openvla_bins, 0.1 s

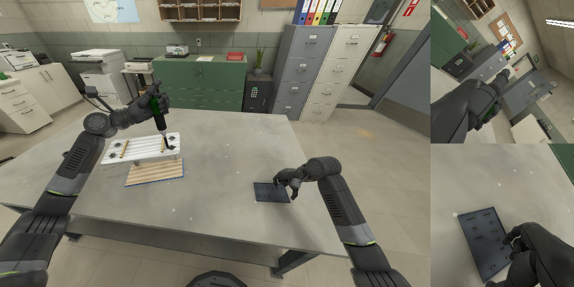R 304 208 634, 11 86 50, -49 -39 78, 47, tips 15 4 123, 15 89 124, 6 43 74, -10 41 66, -22 39 60. L -148 -139 483, 99 0 -11, -7 72 -69, 0, tips 66 -95 79, 22 -44 80, 5 -41 79, -11 -38 77, -29 -46 78. Base. Head 7 38. Camera 1378, -1 -76 -65

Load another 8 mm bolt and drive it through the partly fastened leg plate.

128 128 128 128 128 128 124 128 128 128 128 128 128 128 128 128 128 128 128 128 128 128 128 129 129 128 128 128 1 128 128 128 128 128 128 128 128 128 128 128 128 128 128 128 128 128 128 128 128
